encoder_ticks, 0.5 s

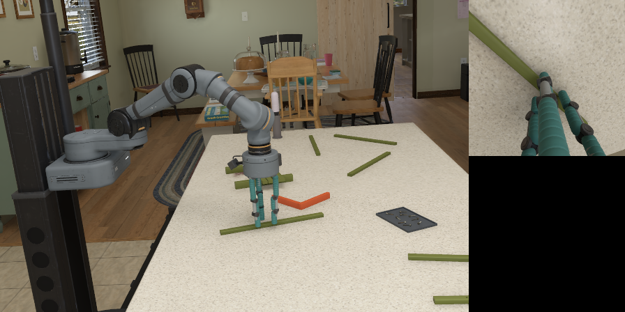R joints 5 22 55 68 -18 66 -63, 636 -223 26, 0 0 -100, 31 -95 0, 40. Torso joints 670. Base. Camera 715 -1694 631, -10 96 -27, 99 8 -8
2102,2298,2679,2823,1843,2803,1332,40,670,0,0,2048

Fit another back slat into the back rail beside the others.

2099,2303,2681,2832,1849,2788,1334,0,670,0,0,2048
